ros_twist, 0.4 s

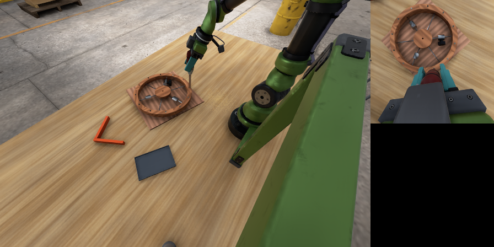R 356 -10 170, 34 24 -91, 61 -79 2, 39. Camera 23 444 534, 34 -44 -83, -79 -61 0

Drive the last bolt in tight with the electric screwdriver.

twist: {linear: {x: 0.000, y: 0.000, z: 0.000}, angular: {x: 0.00, y: 0.00, z: 0.00}}
gripper: {position: 0.029}
